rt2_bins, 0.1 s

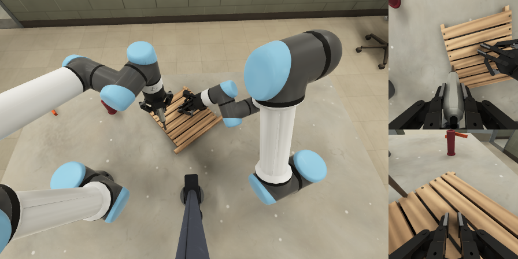R 425 31 52, 11 77 -63, 99 -13 1, 15. L 321 117 210, 0 -1 -100, 37 -93 1, 26. Camera -97 -3 844, 45 -2 -89, -5 -100 0

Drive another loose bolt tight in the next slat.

0 128 128 128 128 128 128 210 128 128 128 128 128 128 205
